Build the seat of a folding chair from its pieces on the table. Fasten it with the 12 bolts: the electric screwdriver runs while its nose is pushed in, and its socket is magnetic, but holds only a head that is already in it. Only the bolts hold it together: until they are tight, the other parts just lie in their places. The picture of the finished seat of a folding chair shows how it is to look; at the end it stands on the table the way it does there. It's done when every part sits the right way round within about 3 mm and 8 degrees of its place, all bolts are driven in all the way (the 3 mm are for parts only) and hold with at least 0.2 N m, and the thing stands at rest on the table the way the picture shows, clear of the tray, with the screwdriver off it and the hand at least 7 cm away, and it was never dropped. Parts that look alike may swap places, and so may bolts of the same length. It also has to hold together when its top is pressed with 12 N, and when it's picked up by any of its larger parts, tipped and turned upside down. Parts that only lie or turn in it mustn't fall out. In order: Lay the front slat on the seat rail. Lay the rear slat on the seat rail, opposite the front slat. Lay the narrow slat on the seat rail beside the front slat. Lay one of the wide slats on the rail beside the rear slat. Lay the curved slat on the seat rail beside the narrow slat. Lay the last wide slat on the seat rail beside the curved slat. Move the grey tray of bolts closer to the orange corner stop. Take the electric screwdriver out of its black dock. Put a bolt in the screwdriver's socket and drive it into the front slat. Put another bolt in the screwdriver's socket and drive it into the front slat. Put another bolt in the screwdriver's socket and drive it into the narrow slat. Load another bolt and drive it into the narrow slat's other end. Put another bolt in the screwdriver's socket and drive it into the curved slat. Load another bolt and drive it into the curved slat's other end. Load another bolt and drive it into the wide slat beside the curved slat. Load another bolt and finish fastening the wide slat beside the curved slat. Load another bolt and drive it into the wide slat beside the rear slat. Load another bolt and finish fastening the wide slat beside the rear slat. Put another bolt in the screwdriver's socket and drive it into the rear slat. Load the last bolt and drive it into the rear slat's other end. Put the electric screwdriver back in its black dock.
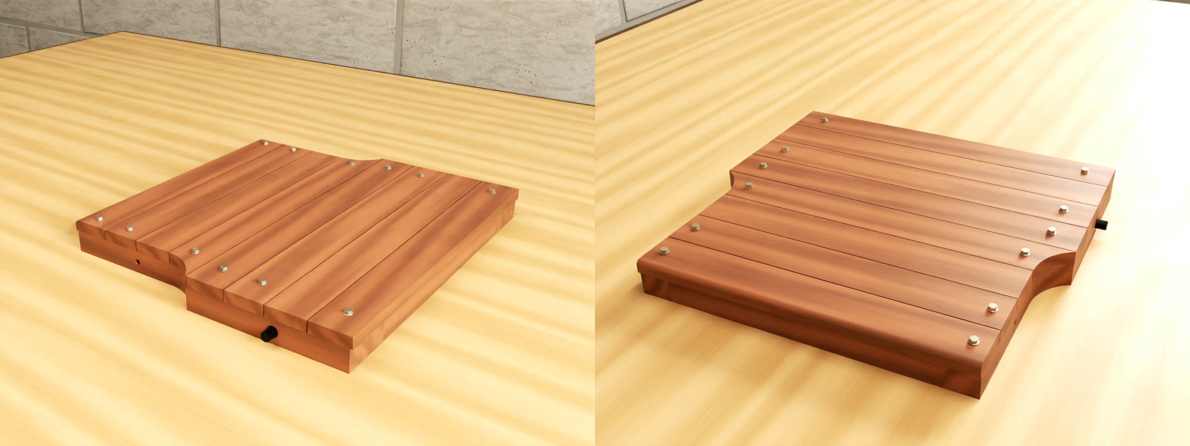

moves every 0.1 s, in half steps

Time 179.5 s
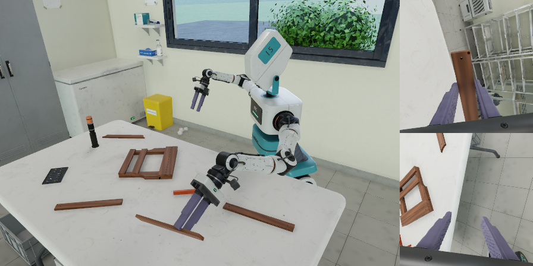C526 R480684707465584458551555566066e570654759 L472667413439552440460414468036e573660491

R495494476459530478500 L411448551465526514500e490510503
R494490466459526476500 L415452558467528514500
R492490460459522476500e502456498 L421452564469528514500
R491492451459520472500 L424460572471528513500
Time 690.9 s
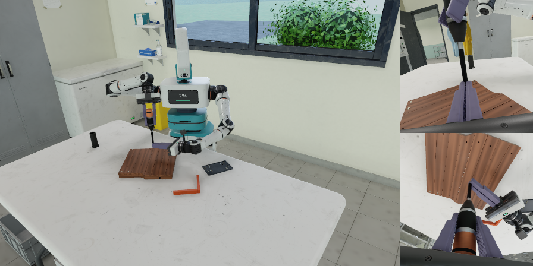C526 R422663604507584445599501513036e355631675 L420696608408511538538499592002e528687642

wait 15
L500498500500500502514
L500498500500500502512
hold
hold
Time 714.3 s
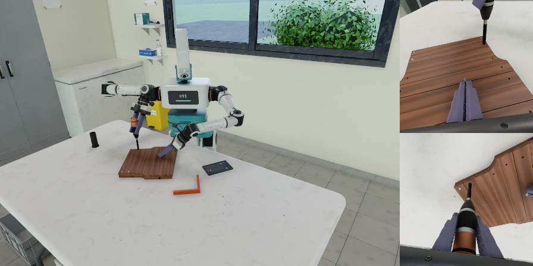C526 R390685627467584456579500439036e344635687 L428713607423564511513500599002e543672639

R504454498500498500500e506476504
R512444493500492500500 L502506500
R525436481502482500500 L502496500
R540432470504474500500 L500482500502502500500
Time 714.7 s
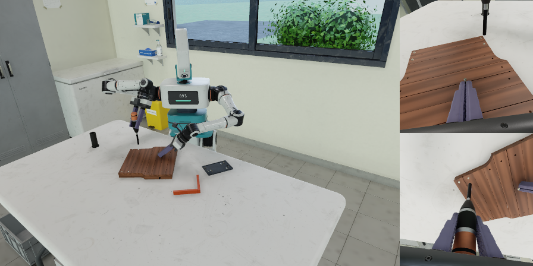C526 R392674625470584455583500445036e346630687 L428713607424564511513499599002e543672639

R558434459502462498500 L496464500502504506500
R571438450500452498500 L492456502503508514500
R575444446500448500500 L486454503507512526500
R577448446498446500500e529484477 L482458505510516535500
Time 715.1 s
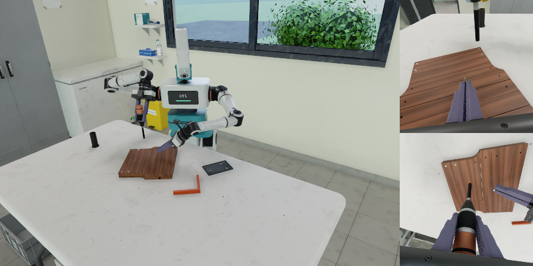C526 R406661615486586450597501475036e352626682 L426704607418555517519498598002e542673639

R571454448496450500500 L480466505514518543500
R560462455494456500500 L478472507514520547500
R546484466496466500500 L482478503512518543500
R529500476496478500500 L484482503510514537500
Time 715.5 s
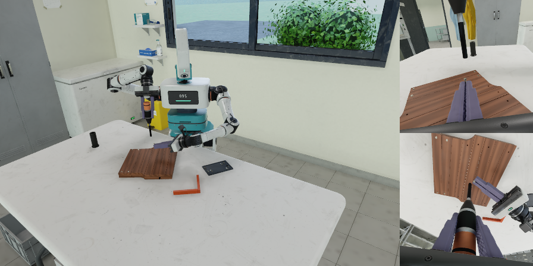C526 R420654605504585447600501508036e358624677 L422698608409525533534497594002e534685641

R515514487496490500500 L488486503507510526500
R506522496498496500500 L494492502503506516500
R500518502
R498512502
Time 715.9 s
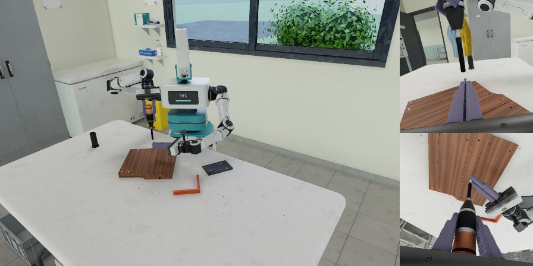C526 R422658604506584446599501513036e357627676 L421696608408511539539499592002e528689642

hold
L500500500
R500498502
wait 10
R500500500
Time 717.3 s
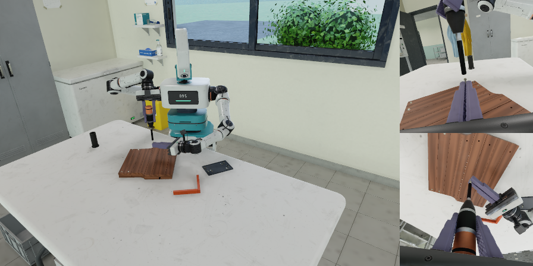C526 R422659604506584446599501513036e357627676 L420696608408511538539499592002e528689642

R500504500
R500508502 L500498500
R502512502
R502512502
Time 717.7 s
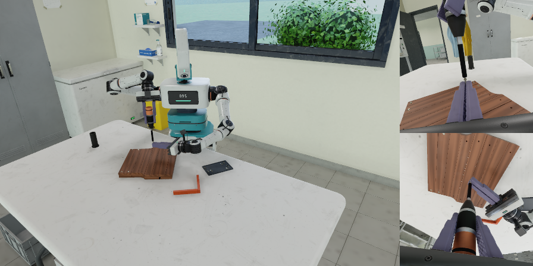C526 R422661604507584446599501513036e356628676 L420696608408511538539499592002e528688642

R500512500
R500512500
R500514500
R500516500
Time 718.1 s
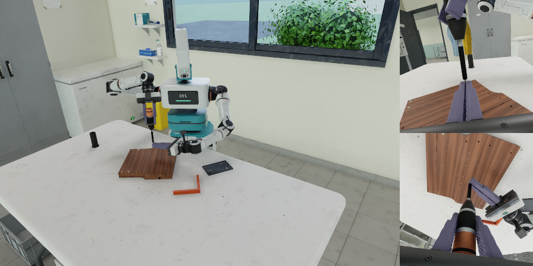C526 R422663604506584445599501513036e356629676 L421697608408512538538499592002e528688642

R500514500
R500512500
hold
hold
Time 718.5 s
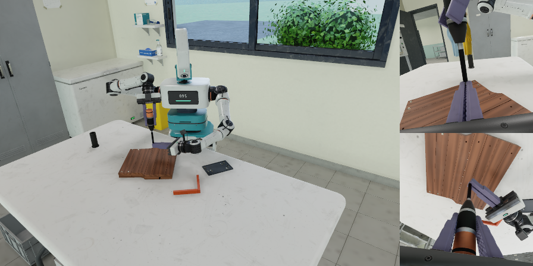C526 R422664604507584446599501513036e356630676 L421696608408512538539499592002e528688642

R500504500
R500500498
R502498498
R502500500500500500500
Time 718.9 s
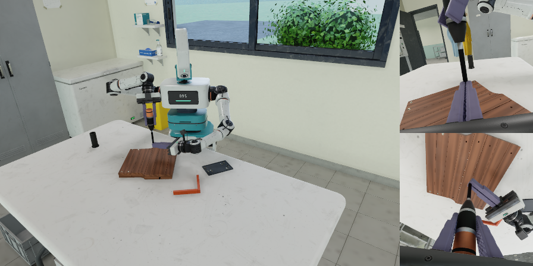C526 R422663604506584446599501513036e356629676 L420696608408512538539499592002e528688642

R500502500 L500498502
hold
hold
hold
hold
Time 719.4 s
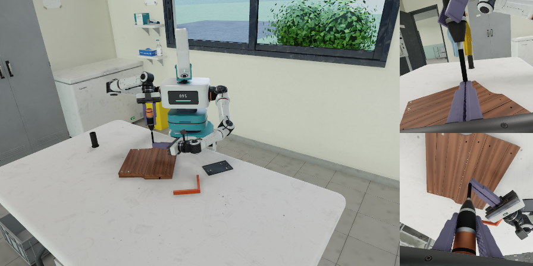C526 R422663604507584446599500513036e356629676 L420696608408511538538499592002e528688642

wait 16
L500498500500500502514
L500498500500500502512
hold
hold
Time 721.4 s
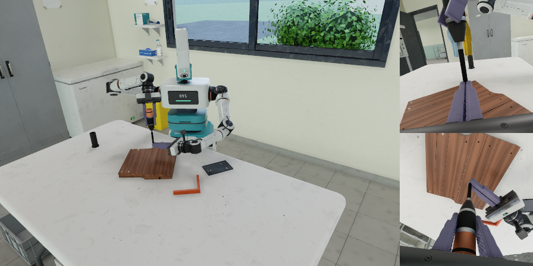C526 R422663604507584446599501513036e356629676 L420696608408511538538500592007e528689642

hold
hold
hold
L508502498
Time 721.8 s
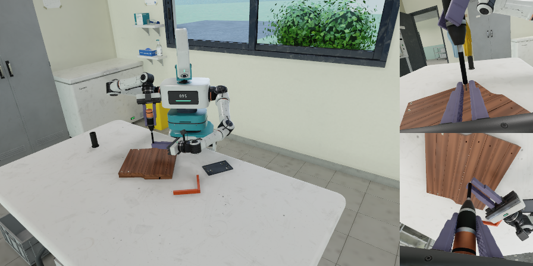C526 R422664604507584446599501513036e356630676 L420695608408511538539500592014e528689642

L516500495
L531498488498500498500
L543500480496500496496
R498500492500504500500 L559504473489500489500
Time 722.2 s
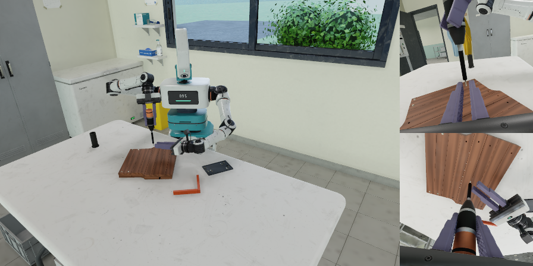C526 R422663604507584446599501513036e356630676 L427695605408513538538501592014e531687642

R495502480500508500500 L572508470481502483500
R488506463502514500500 L580514466473502475506
R479510447502522500500 L584518464468504468500
R472514428500530500500 L588520463464506466500e539438490
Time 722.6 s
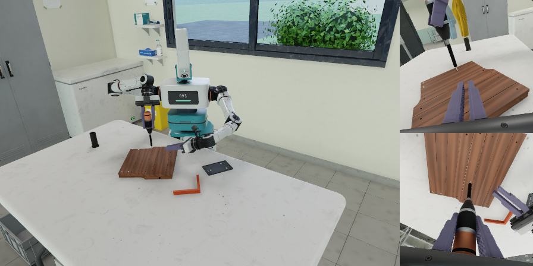C526 R419665596501585447600500502036e360630673 L443698598413535535541511591010e539679640

R466518414500534500500e546498468 L590520461462506464500
R467520408498536500500 L590518461460508462500
R467522408496536500500 L590516461462512460500
R472526420496532500500 L590516459464512458500
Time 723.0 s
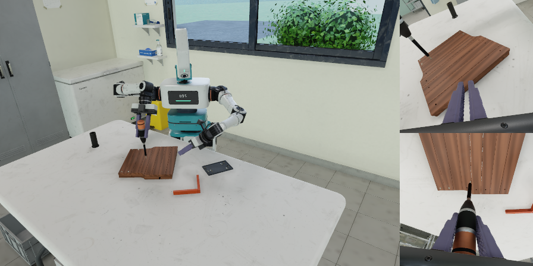C526 R412670576487585448597500476036e371630665 L463702590429566525551524582010e546666639

R477530437498526502500 L590516459466514458500
R484528457496516502500 L592514461466516458500
R487526473496510500500 L594512459468516456500
R493520490 L594512459470516456500
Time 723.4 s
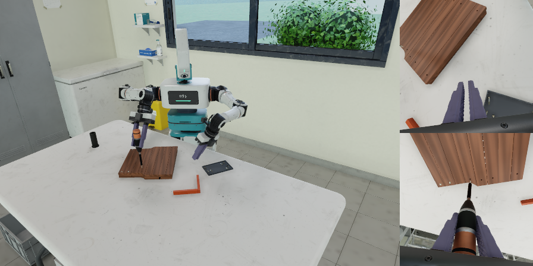C526 R408677566480584449593500462036e379634660 L483706581456589511568525569010e547657639

R498514498 L592512459472516456500
L584512464476516461500
L570508472482514467500
L549504481487510477500
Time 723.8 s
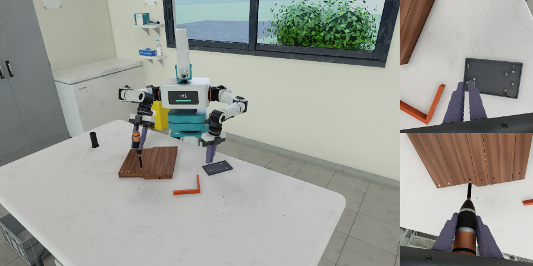C526 R408679565479584449592500462036e379635660 L501708573484599498581515557010e548652639

L529502487493506486500
L514500493496502492500
hold
hold
